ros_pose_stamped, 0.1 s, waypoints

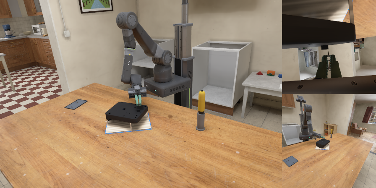R 460 295 119, 43 85 -32, -89 45 0, 6. Base. Camera 958 1207 630, -45 -80 -40, -85 52 -8
pose: {position: {x: 0.4604, y: 0.2953, z: 0.1190}, orientation: {x: -0.428, y: 0.691, z: 0.305, w: 0.497}}
gripper: {position: 0.0062}
base: {forward: 0.0000, left: 0.0000, turn_left: 0.000}

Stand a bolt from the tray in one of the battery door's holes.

pose: {position: {x: 0.4586, y: 0.2963, z: 0.1135}, orientation: {x: -0.427, y: 0.691, z: 0.305, w: 0.498}}
gripper: {position: 0.0038}
base: {forward: 0.0001, left: -0.0002, turn_left: 0.000}
